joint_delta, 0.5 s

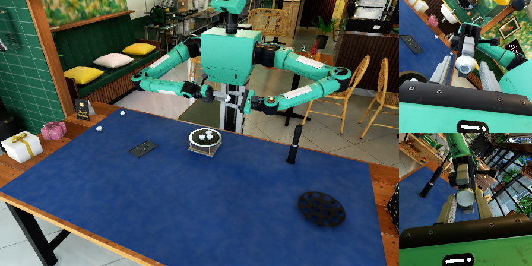R joints 62 33 -78 118 -72 12 -91, 463 119 350, 2 100 -4, 64 2 77, 36. L joints 78 69 -96 120 4 39 -71, 464 135 350, 1 -100 0, -76 -1 65, 54. Torso joints 678. Base. Camera 1598 478 915, -76 -34 -55, -40 91 0

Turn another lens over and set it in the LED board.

R505520500511502513505490 L501517500494496523510500 B500500500
